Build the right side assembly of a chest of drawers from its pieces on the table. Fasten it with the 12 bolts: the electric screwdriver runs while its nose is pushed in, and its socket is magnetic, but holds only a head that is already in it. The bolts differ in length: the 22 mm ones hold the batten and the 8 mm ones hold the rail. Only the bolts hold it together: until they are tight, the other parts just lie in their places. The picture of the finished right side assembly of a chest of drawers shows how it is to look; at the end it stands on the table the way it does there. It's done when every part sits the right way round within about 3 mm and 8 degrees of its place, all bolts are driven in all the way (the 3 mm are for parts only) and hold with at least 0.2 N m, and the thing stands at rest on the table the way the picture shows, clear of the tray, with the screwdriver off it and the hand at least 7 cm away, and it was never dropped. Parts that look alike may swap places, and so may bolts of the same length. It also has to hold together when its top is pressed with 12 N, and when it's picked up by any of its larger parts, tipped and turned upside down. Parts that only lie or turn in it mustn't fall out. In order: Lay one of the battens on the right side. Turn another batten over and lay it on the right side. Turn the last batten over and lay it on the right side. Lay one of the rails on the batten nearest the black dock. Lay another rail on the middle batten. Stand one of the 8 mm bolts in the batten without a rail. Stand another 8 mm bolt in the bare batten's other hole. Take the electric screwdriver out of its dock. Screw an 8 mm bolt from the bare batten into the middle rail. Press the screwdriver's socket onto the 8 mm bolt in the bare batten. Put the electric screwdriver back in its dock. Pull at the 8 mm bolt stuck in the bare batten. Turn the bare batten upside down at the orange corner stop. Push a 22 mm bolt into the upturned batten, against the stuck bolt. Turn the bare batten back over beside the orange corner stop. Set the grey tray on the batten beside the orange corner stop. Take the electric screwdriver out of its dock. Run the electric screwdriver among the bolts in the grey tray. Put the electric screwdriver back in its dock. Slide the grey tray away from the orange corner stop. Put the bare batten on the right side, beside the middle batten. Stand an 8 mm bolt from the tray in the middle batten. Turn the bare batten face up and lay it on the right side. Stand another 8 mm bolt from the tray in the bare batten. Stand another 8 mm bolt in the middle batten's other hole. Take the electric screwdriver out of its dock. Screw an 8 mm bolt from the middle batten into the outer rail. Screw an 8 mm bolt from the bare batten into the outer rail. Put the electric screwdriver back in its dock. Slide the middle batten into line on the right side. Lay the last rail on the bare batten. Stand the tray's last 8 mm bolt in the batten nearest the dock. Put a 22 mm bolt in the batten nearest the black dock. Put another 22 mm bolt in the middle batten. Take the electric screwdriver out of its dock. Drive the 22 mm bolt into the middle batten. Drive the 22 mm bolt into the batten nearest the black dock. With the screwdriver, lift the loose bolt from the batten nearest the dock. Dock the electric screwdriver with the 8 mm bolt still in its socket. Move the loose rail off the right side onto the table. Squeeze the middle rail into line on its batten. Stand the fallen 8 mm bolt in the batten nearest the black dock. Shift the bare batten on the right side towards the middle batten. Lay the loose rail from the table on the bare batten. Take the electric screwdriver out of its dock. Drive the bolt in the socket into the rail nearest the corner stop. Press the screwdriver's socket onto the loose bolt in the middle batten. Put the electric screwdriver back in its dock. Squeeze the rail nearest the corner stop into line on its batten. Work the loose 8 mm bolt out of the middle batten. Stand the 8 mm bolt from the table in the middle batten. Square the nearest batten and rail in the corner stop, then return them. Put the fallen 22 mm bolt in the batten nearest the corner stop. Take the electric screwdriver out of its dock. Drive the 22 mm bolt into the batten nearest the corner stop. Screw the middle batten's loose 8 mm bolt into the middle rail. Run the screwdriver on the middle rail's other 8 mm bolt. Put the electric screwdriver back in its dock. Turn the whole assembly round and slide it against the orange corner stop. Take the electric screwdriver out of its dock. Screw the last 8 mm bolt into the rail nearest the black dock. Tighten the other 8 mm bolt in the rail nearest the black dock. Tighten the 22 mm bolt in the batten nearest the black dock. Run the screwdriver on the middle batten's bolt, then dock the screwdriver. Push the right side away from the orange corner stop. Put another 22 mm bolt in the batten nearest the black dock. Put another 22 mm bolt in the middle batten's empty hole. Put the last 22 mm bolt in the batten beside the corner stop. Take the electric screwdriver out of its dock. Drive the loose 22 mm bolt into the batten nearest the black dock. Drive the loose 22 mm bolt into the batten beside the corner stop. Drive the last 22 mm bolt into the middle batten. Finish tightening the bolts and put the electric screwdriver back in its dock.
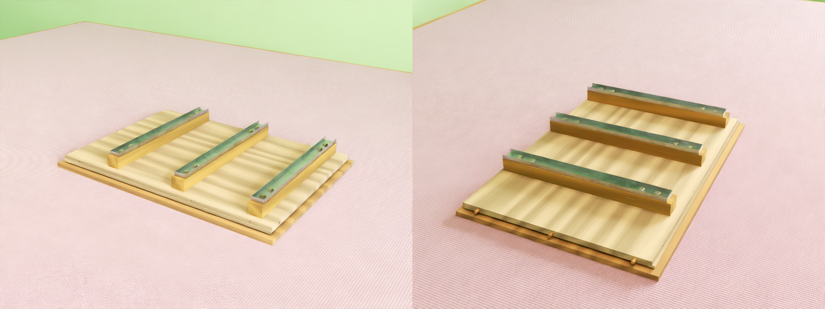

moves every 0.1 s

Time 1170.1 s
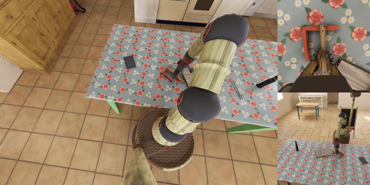C566 R585710390492599509573499568016e566558324

R500498499
hold
hold
hold
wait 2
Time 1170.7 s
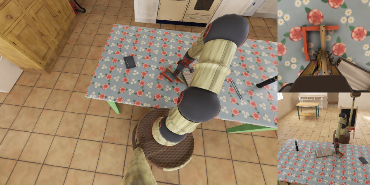C566 R585710389492599509573500568016e566558324

hold
hold
R499499499500500500515
R499499498500500500514
R499498498
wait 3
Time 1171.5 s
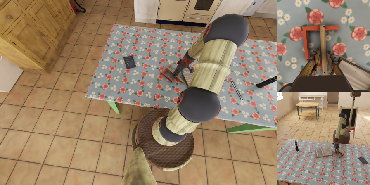C566 R585710389492599509573500568031e566558324

hold
R500497500
R500496500
R500493499
